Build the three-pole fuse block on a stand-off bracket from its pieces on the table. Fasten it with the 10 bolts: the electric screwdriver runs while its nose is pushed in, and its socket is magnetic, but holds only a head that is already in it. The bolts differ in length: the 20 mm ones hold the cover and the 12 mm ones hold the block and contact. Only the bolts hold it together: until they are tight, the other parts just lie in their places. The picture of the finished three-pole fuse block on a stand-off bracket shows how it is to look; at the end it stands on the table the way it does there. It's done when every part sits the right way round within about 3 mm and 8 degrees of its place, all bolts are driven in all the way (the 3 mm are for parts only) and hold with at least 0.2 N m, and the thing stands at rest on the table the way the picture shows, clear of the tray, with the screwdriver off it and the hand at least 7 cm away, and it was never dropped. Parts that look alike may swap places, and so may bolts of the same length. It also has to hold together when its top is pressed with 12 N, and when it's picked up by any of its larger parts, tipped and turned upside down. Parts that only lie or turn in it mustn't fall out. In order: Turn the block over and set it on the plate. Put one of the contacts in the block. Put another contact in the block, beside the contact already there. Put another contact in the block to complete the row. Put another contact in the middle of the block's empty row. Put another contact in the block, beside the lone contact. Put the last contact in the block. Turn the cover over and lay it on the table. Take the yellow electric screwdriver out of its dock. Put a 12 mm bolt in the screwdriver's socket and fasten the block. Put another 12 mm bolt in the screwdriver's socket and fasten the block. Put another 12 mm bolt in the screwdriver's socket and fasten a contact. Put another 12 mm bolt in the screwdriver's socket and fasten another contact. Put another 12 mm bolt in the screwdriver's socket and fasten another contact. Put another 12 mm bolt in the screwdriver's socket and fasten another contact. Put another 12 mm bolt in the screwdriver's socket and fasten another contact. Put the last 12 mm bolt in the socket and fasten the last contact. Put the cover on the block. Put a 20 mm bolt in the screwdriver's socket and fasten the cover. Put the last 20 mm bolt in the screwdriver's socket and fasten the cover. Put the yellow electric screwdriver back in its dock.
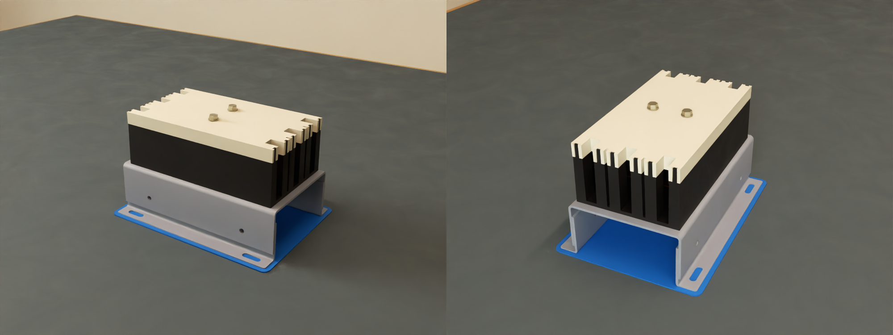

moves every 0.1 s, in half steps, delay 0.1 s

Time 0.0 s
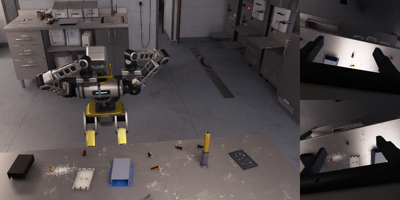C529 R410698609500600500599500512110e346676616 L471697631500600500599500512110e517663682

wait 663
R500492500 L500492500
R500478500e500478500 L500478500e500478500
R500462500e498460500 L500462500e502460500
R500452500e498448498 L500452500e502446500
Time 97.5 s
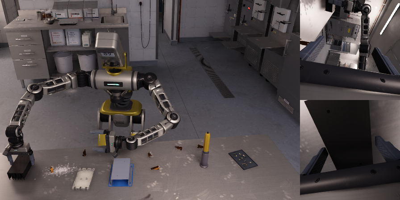C529 R323770545500600500400500500106e330693614 L419736555400500509500400500106e530728595

hold
hold
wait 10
R500500500500500500460
R500500500500500500460
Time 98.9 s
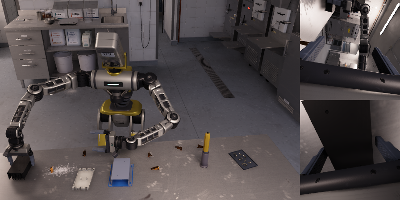C529 R323770545500600500400500500105e330693614 L419736555400500509500400500106e530728595

R500500500500500500460
R500500500500500500490
R500500500500500500490
R500500500500500500490
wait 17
R500484500e500486500 L487500502
R500460500 L471500503
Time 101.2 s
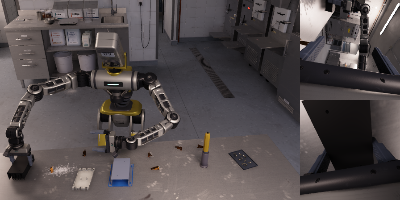C529 R323770545500600500400500500084e330692614 L419736555400500509500400500106e530728595

R515438505499502492500 L462498505
R537430511499502482500 L467500504
R564438518498502467500 L479498502
R589460525497502453500 L492500501
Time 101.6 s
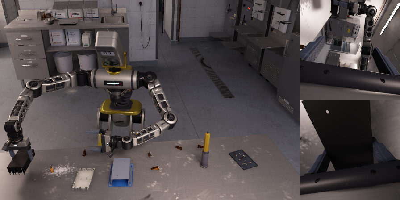C529 R328757547509600499400509501084e326687619 L412735556400500509500400500106e525728593

R605474527496502444500
R611478527496502442500
R611476525496502442500
R609478524498504443500
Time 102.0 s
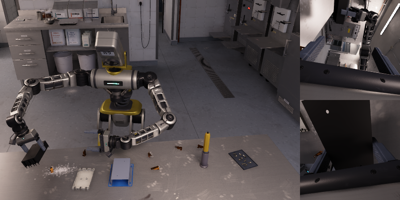C529 R350751552547588496412547501084e321690626 L411735556400500509500400500106e525728593

R605476525499504441500
R603472527499502441500e490522523
R603470527496502442500
R605472525496502442500
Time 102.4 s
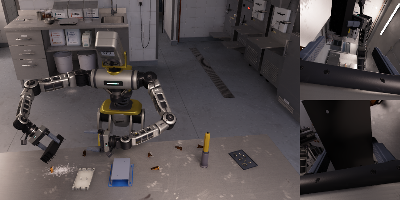C529 R370747557576565494435576502084e320694630 L411735556400500509500400500106e525728593

R602472523498502443500
R594472521500502445500
R584472520499500451500
R572476517498500457500e508530491
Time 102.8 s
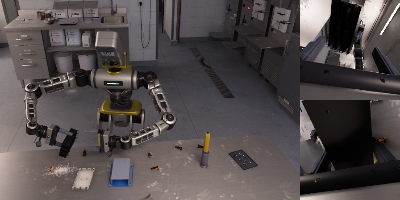C529 R391740562595529492471596501084e319701632 L411735556400500509500400500106e525728593

R556480514498502465500
R542484514501502474500
R527488509501500484500
R511494504
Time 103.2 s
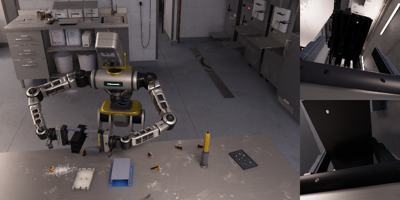C529 R405736566600502491498600501084e321708631 L411735556400500509500400500106e525729593

hold
R500500502498500500500
hold
R500500500
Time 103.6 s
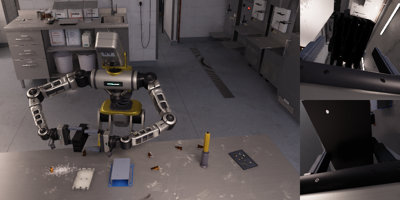C529 R405735566600500491500600500084e321708631 L412735556400500509500400500106e525729593

hold
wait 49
L494500501
L478500500502498500500
L465500500
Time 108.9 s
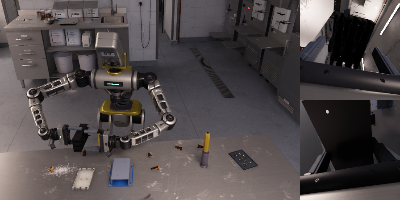C529 R405735566600500491500600500084e321708631 L409735556400499508501400500106e524729592

L463500503
L469500504
L479500504
L487500502
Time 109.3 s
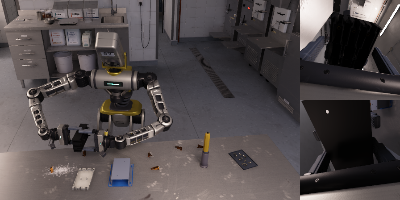C529 R405735566600500491500600500084e321708631 L403735557400499508501400499106e519730591

hold
L498498500
hold
hold
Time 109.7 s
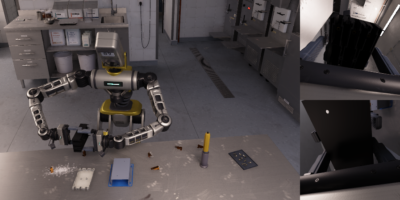C529 R405735566600500491500600500084e321708631 L402735557400499508500400499106e518730591

L500500500500500500460
L500500500500500500460
L500500500500500500460
L500500500500500500490
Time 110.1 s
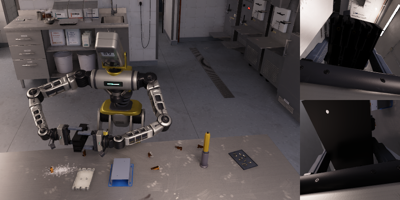C529 R405735566600500491500600500084e321708631 L402735557400500508500400499083e518730591

L500500500500500500490
L500500500500500500490
hold
R500500500
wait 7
R500500500500500500516
hold
hold
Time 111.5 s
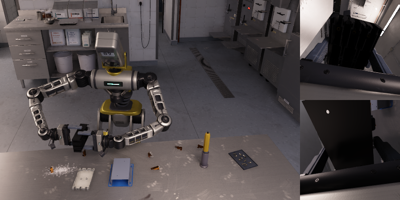C529 R405735566600500491500600500100e321708631 L402736557400500508500400499083e518730591

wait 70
R498500502 L502500500500500498500
R475500504 L524504492500500490500
R447500502502500502500 L550508483500500478500
R428506495512502514500 L571518470500500455500
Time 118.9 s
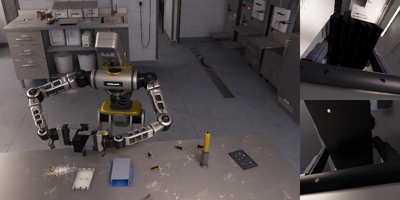C529 R402735566600500491500600500100e320707633 L405736556400505508495400500083e523724589

R424514484523504531460 L580524462500500435500
R436522472534506547460 L586526451498498424500
R454526463540510558460 L589528447498498422500
R463526459541516563460 L591528446498498422500
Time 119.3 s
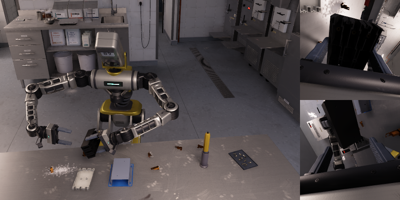C529 R387739562596528490475595520060e319699633 L423741547414550507450414500083e527695584

R465526459541520563466e515444462 L593526450498496422500
R463524457539524564500 L595524450496496422500
R463524457537528564500 L595522448496496422500
R461526456535532565500 L592524452497496426500
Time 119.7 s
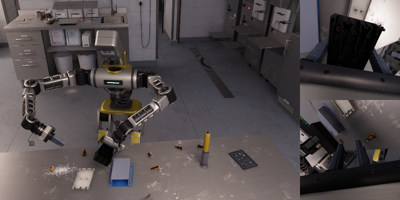C529 R380744553571570492442564551026e323688624 L443747536454589503411454500083e516675581

R459520458529534564500e552442438 L583518458496496434500e432484496
R461516460523534561500 L562522471497498451500e450510495
R462512464518534558500 L540530483498500467500
R471510470513528549500e549476454 L518532493499500484500
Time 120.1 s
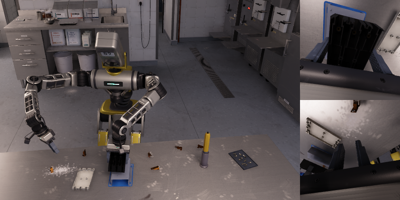C529 R371748544531595497438523575026e334677611 L459752528495600500400495498083e506675580

R476510477509524540500 L504532501e495524495
R481508482505518529500 L498518502
R488504488502512521500
R493500495500508512500 L498496502
